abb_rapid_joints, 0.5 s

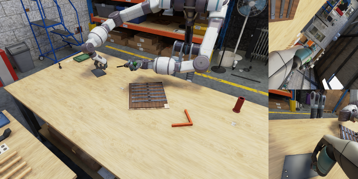R joints 53 67 -49 75 94 -94 -116, 530 -621 49, -2 -24 -97, -49 85 -20, 0, tips 24 49 133, 28 65 135, 9 55 84. L joints 59 4 -88 86 -76 -78 -96, 632 -252 298, 43 -25 87, -90 -8 42, 0, tips 85 -117 98, 31 -60 103, 7 -52 92. Torso joints 518. Base. Camera 1591 313 844, -70 -39 -60, -47 88 -3
T_ROB_R: MoveAbsJ [52.8,66.7,-48.8,74.6,93.5,-93.5,-116.5], vmax, fine, tool0;
T_ROB_R: g_MoveTo 0.0;
T_ROB_R: Set_thumb [24.1,49.4,133.3];
T_ROB_R: Set_index [27.9,64.6,135.2];
T_ROB_R: Set_middle [8.6,54.7,83.8];
T_ROB_L: MoveAbsJ [58.9,3.7,-88.5,86.4,-76.1,-78.0,-96.0], vmax, fine, tool0;
T_ROB_L: g_MoveTo 0.0;
T_ROB_L: Set_thumb [85.1,-117.0,98.4];
T_ROB_L: Set_index [31.4,-60.2,102.9];
T_ROB_L: Set_middle [6.8,-52.1,92.1];
Set_torso [518.3];
Set_base [0.0,0.0,0.0];

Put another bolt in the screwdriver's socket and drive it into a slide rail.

T_ROB_R: MoveAbsJ [50.4,68.2,-46.9,77.5,94.6,-87.1,-100.3], vmax, fine, tool0;
T_ROB_R: g_MoveTo 0.4;
T_ROB_R: Set_thumb [24.3,51.8,131.7];
T_ROB_R: Set_index [28.6,63.0,133.7];
T_ROB_R: Set_middle [8.6,54.4,83.9];
T_ROB_L: MoveAbsJ [58.8,3.6,-88.3,86.6,-75.9,-78.0,-96.1], vmax, fine, tool0;
T_ROB_L: Set_thumb [83.2,-117.9,98.7];
T_ROB_L: Set_index [31.4,-60.0,99.4];
T_ROB_L: Set_middle [6.9,-53.7,88.7];
Set_base [-0.1,0.0,0.0];
